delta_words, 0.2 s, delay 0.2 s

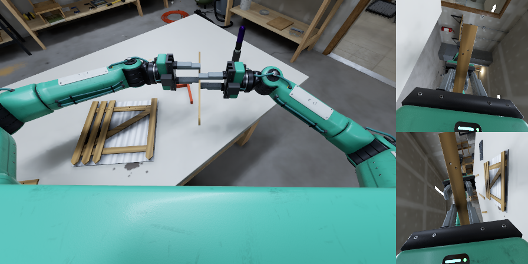R 14 342 398, -100 0 0, 0 100 0, 26. L -3 340 433, 100 0 -1, 0 -100 0, 43. Base. Camera 571, 0 86 52, 100 0 0

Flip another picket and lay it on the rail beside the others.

R down 1 open 24 L left 1 down 2 away 1 close 18
